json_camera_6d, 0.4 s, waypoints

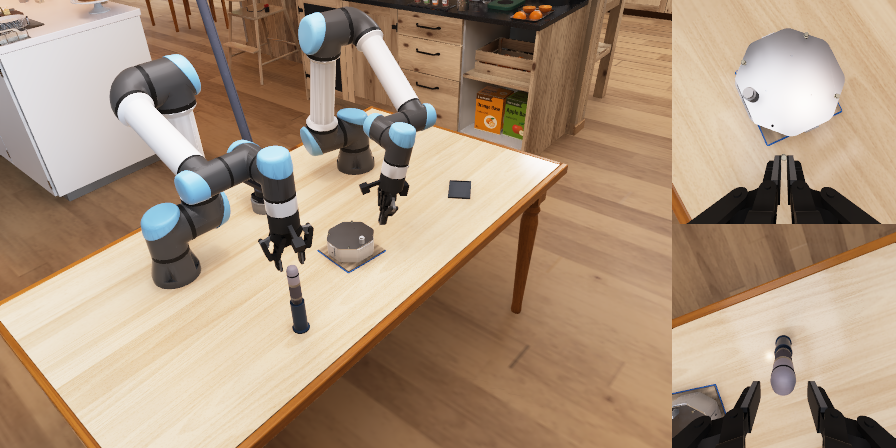R -114 88 1375, 7 82 57, -89 31 -32, 50. L 147 -24 1717, -15 84 52, -25 -54 80, 6. Camera 1093, -8 -81 -58
{"right": {"position": [-0.114, 0.088, 1.375], "rotation": [0.443, 0.488, -0.752, -0.893, 0.310, -0.325], "gripper": 0.050}, "left": {"position": [0.147, -0.024, 1.717], "rotation": [-0.956, 0.008, -0.293, -0.250, -0.545, 0.800], "gripper": 0.006}}

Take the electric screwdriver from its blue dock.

{"right": {"position": [-0.113, 0.088, 1.375], "rotation": [0.443, 0.489, -0.752, -0.893, 0.311, -0.324], "gripper": 0.050}, "left": {"position": [0.124, -0.001, 1.705], "rotation": [-0.960, -0.150, -0.237, -0.114, -0.564, 0.818], "gripper": 0.005}}
